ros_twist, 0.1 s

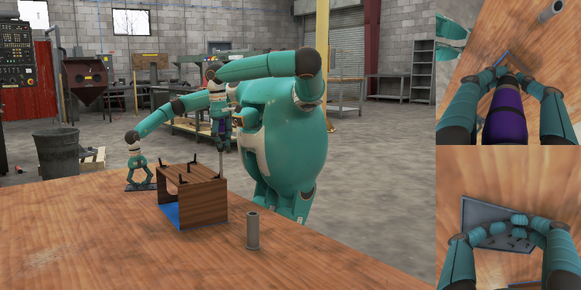R 484 -387 763, -8 10 -99, -99 7 9, 7, tips 0 -13 129, 12 11 131, -12 11 130. L 398 209 1052, -6 3 -100, 85 53 -3, 17, tips 0 20 145, 12 -10 146, -12 -20 145. Base. Camera 1099 1338 1319, -51 -84 -20, -85 52 -3

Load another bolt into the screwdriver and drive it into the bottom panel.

right_twist: {linear: {x: 0.000, y: 0.000, z: 0.000}, angular: {x: 0.00, y: 0.00, z: 0.00}}
right_gripper: {position: 0.011}
right_thumb: {thumb_x: 0.000, thumb_y: 0.000, thumb_z: 0.000}
right_index: {index_x: 0.000, index_y: 0.000, index_z: 0.000}
right_middle: {middle_x: 0.000, middle_y: 0.000, middle_z: 0.000}
left_twist: {linear: {x: -0.008, y: -0.011, z: 0.000}, angular: {x: 0.01, y: 0.00, z: 0.95}}
left_gripper: {position: 0.003}
left_thumb: {thumb_x: 0.000, thumb_y: 0.000, thumb_z: 0.000}
left_index: {index_x: 0.000, index_y: 0.000, index_z: 0.000}
left_middle: {middle_x: 0.000, middle_y: 0.000, middle_z: 0.000}
cmd_vel: {linear: {x: 0.000, y: 0.000}, angular: {z: 0.00}}
